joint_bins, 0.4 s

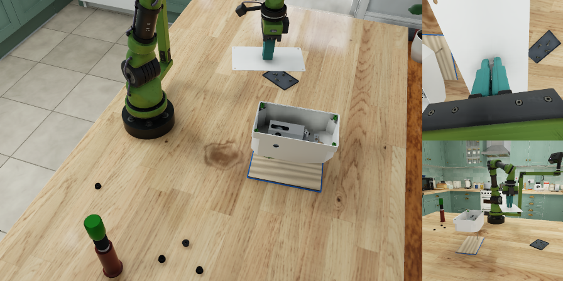R joints 25 14 59 99 -38 88 -7, 336 164 238, 0 0 -100, -31 95 0, 7. Camera 497 -789 904, -22 63 -74, 94 34 0

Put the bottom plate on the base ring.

148 127 108 96 116 165 95 1
